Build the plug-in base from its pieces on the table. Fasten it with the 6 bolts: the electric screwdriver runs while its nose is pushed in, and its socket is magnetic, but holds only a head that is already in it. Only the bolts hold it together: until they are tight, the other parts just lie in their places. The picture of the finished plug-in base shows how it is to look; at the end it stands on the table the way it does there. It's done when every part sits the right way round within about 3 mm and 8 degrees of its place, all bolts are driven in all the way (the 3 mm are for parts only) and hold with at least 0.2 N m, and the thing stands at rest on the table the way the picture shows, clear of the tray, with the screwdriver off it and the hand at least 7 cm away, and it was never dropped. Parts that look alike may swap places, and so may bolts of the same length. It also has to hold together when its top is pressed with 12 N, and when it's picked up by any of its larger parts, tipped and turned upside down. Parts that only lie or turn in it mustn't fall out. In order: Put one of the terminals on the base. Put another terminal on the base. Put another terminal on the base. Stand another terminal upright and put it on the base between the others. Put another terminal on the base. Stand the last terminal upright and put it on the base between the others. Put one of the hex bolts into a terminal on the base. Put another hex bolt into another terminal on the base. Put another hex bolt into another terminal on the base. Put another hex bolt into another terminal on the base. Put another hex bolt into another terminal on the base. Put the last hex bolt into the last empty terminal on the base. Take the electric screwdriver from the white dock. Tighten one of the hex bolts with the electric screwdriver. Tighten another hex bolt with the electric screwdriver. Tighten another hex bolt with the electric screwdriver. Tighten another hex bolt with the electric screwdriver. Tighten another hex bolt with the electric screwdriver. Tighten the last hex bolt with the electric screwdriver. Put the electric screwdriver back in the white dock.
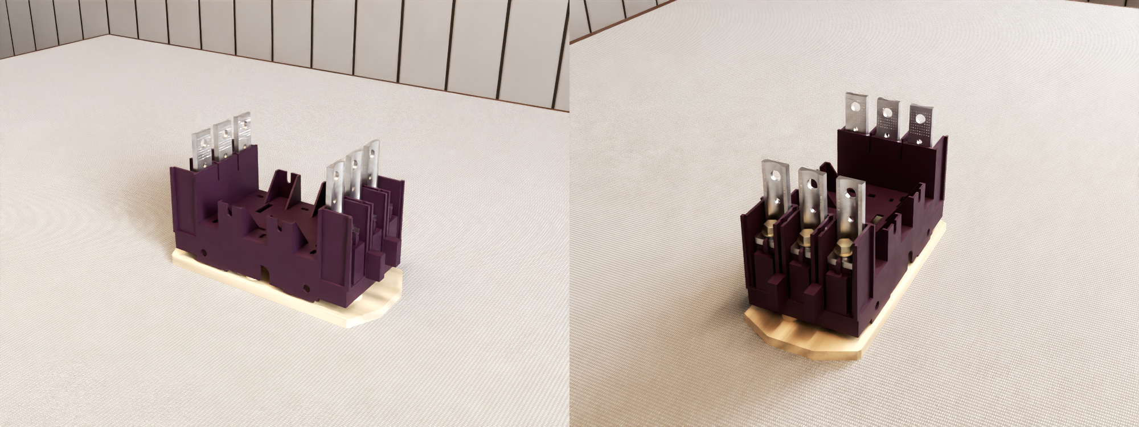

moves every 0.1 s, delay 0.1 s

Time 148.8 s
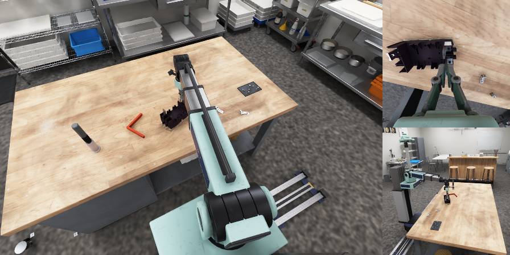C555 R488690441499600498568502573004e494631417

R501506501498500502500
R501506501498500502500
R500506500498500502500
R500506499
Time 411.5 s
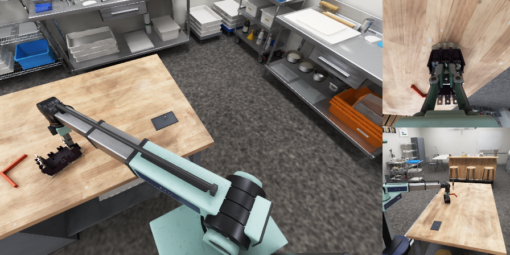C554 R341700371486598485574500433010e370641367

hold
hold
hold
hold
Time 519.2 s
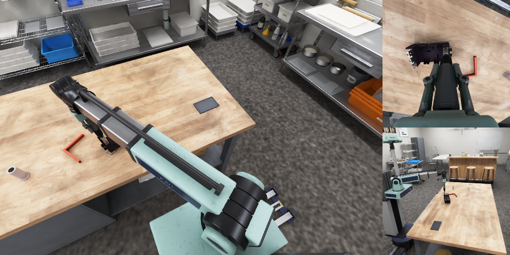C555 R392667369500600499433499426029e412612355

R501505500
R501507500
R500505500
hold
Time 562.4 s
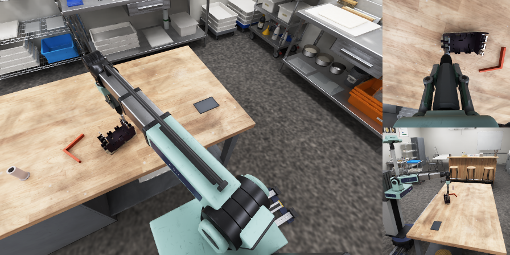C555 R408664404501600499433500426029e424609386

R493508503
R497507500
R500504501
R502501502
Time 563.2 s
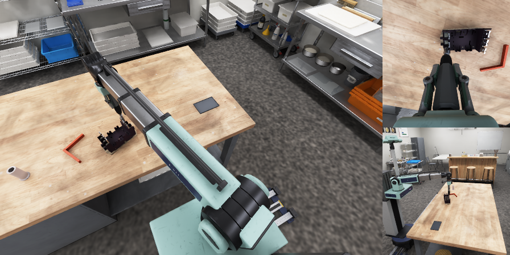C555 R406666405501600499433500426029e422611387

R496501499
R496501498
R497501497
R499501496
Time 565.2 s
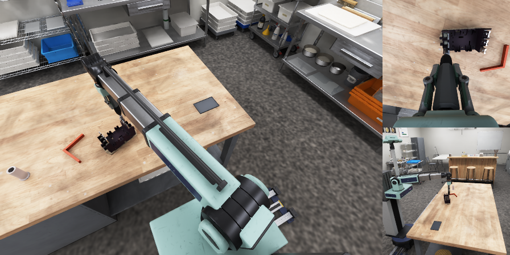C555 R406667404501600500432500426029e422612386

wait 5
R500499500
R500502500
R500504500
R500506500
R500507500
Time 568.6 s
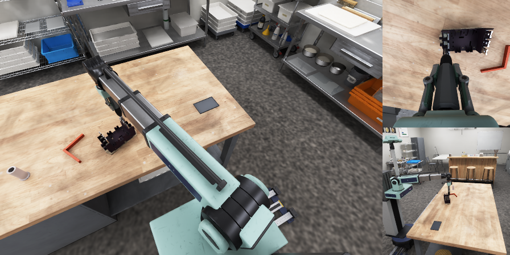C555 R406670405501600500433500426029e422614386

R500505500
hold
hold
hold
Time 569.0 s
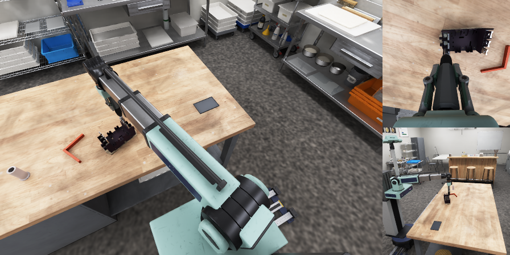C555 R406670405501600500433500426029e422615387

hold
R500505500
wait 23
R499501499501500499500
R498497498501500498500
R498495499
R499495500501500499500
R500494500
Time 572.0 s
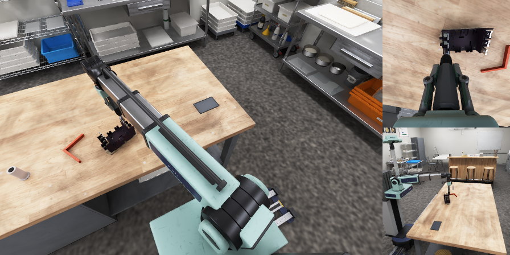C555 R405669404502600501433502426029e421614386

R500492500
R500492500
hold
hold
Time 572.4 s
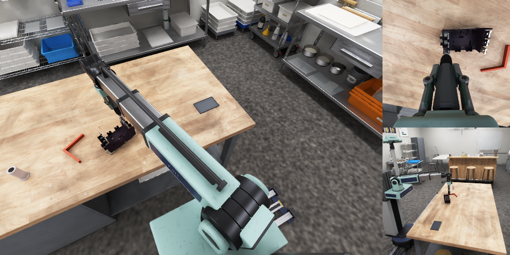C555 R405667404502600501433502426029e421612385

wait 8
R501498500
R501497500
R501492500
R501486501
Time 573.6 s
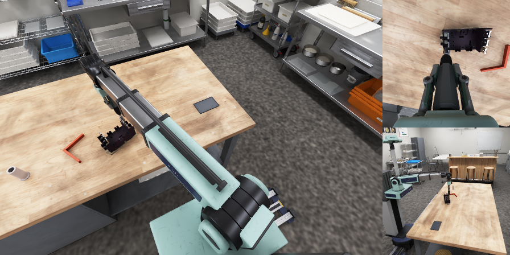C555 R406667404502600501433502426029e421611385

R501479501
R501474501
R499472499
R497472498
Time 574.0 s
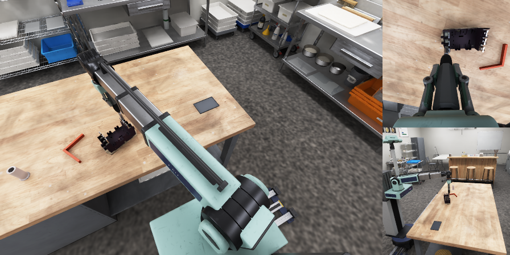C555 R406660404502600501433502426029e422604386

R490477493
R481484488
R468491481500501500500
R458497475500502500500
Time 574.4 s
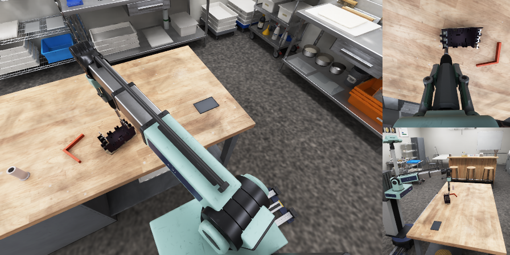C555 R403653403502600501433502426029e419600384

R449501470500503500500
R445503467
R443503465499502501500
R443502464499502501500
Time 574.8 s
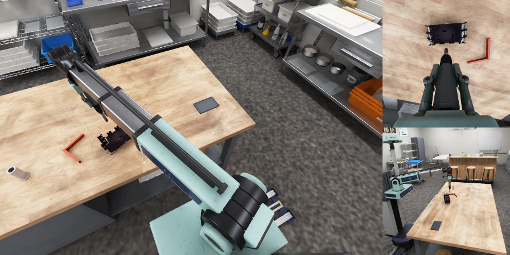C555 R387653393503600501431503428029e404599376

R443501464499503501500
R443501464500503501500
R443502465500503501500
R442503464
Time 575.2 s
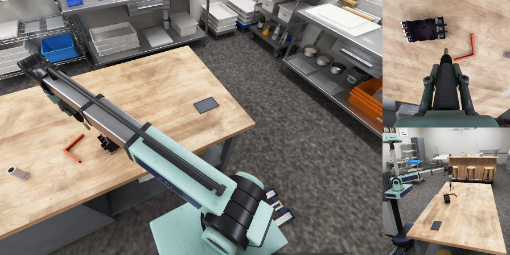C555 R367654381502600501428502430029e387600366

R442503464500502500500
R442503464500502500500
R443502464500503501500
R443502464499503501500
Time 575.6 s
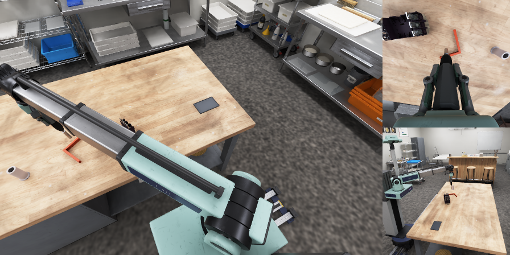C555 R347655368502600501427502432029e368601356

R443502464499503501500
R443502464
R443502464500502501500
R444501464500502501500
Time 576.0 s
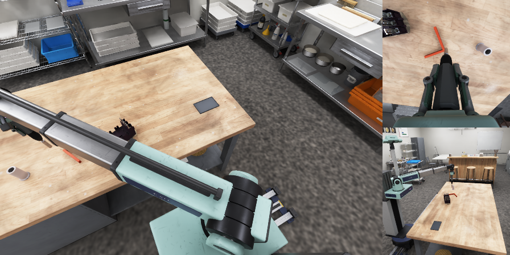C555 R327656356501600500424501435029e349602346

R443502465500503501500
R442503465
R444503466500503500500
R448503468
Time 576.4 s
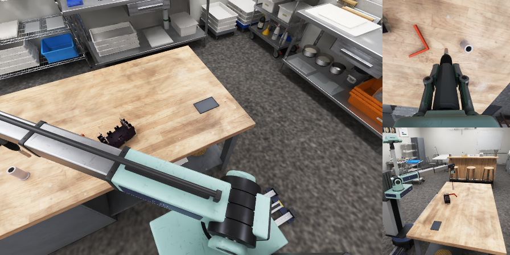C555 R308657343501600501422501437029e331603335

R458503473500502500500
R467503479
R479503487499501501500
R489502493
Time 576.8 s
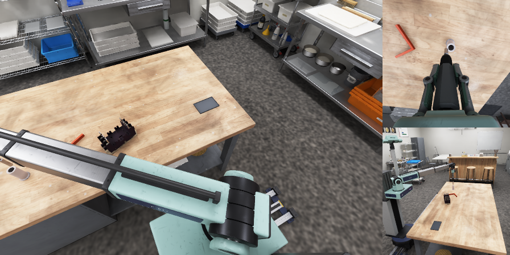C555 R291659333501600501421501439029e313604326

hold
hold
R500499499
R500499500
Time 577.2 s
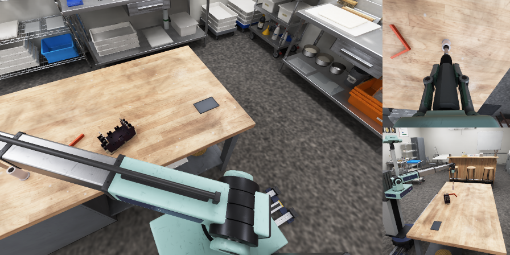C555 R289660332500600500421500439029e313605325

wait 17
R500501500
R500505500
R500512499
R500519499
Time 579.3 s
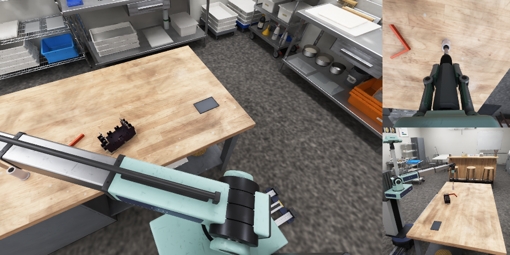C555 R289661332500600500421500439029e313606325

R500526499500500499500
R501531499
R501534499
R501535499
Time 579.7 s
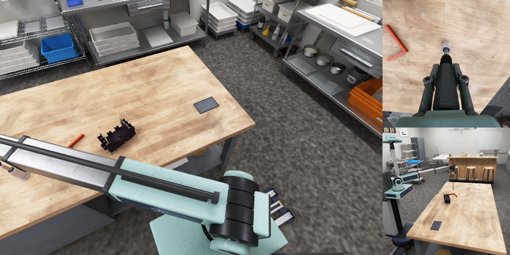C555 R289669331501600500421501439029e312613325

R500533500
R500530500
R500523500
R501517500
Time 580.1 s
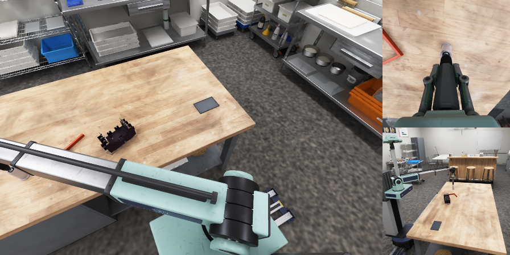C555 R289681331501600500421501439029e312624325

R500509500
R500504500
hold
hold
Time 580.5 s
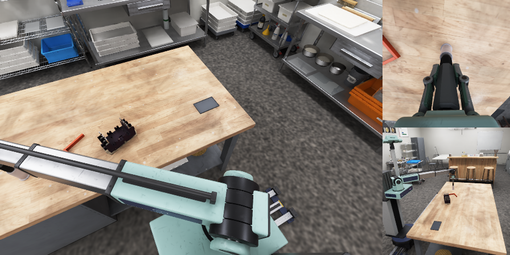C555 R289686331501600500421501439029e312628325

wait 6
R500501499499500500521
hold
hold
R500501500500500500500
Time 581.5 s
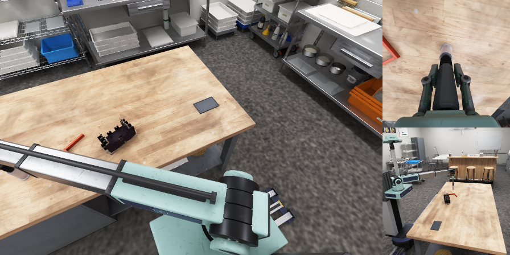C555 R289686331501600500421501439047e312629325

hold
R500496501
R500490500
R500479500
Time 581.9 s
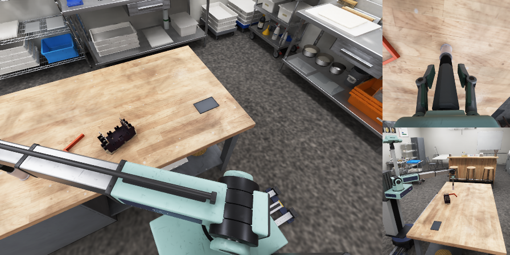C555 R289685331501600500421501439050e312628325

R501467500
R500456500
R500449501
R500448500
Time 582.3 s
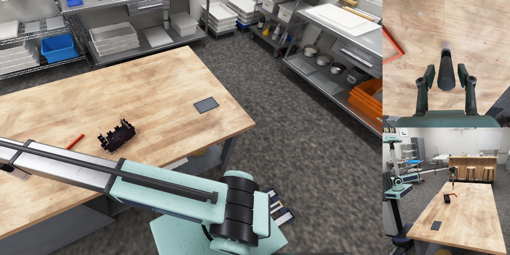C555 R289674331501600500421501439050e312620325

R500450500
R500460499
R500471500
R500483500
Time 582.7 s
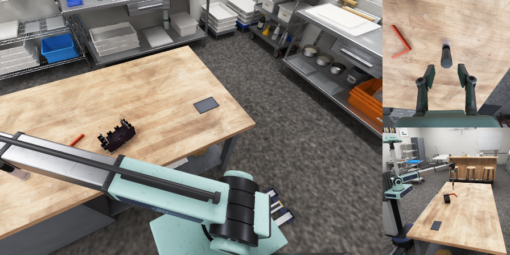C555 R289658331501600500421501439050e312604325

hold
hold
hold
hold
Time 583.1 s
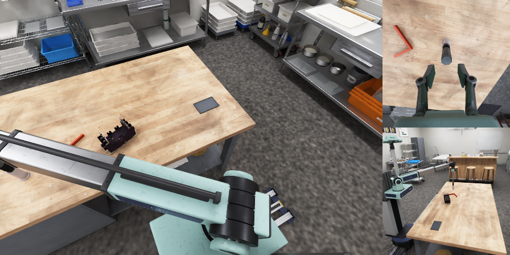C555 R289655331501600500421501439050e312600325

hold
hold
hold
hold
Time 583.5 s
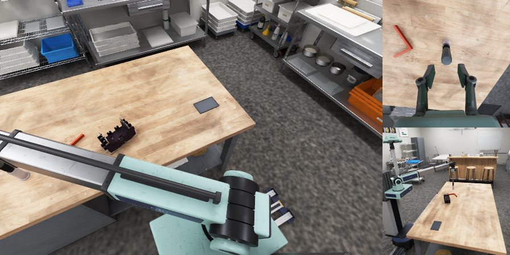C555 R289655331501600500421501439050e312600325

hold
hold
hold
hold
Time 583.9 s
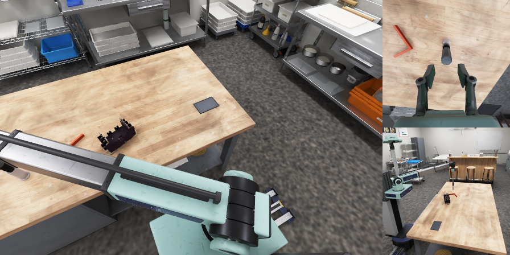C555 R289655331501600500421501439050e312600325

done
